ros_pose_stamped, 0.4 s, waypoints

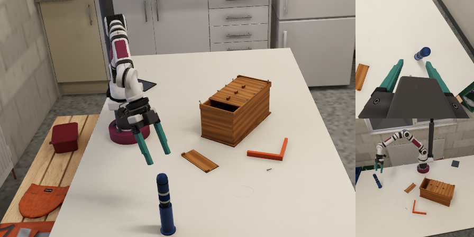R 190 -518 238, 31 -31 -90, -62 -78 5, 62. Camera 363 -1603 975, -8 87 -49, 100 5 -8
pose: {position: {x: 0.1905, y: -0.5175, z: 0.2379}, orientation: {x: 0.922, y: -0.316, z: 0.201, w: 0.098}}
gripper: {position: 0.0623}

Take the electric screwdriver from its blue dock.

pose: {position: {x: 0.1881, y: -0.5564, z: 0.1976}, orientation: {x: 0.876, y: -0.407, z: 0.233, w: 0.111}}
